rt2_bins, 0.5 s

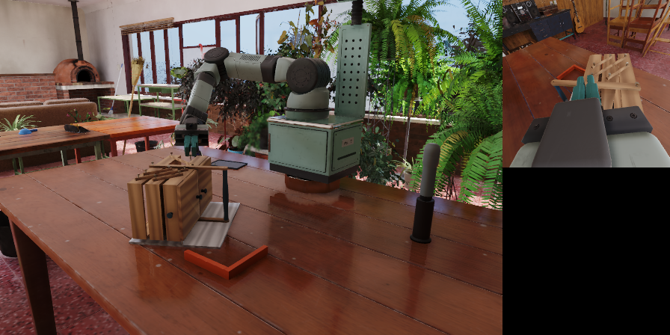R 465 -83 953, 64 73 -24, 76 -65 3, 6. Camera 1039 682 1165, -70 -66 -27, -68 73 -1

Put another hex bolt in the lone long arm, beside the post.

0 128 128 124 128 128 128 254
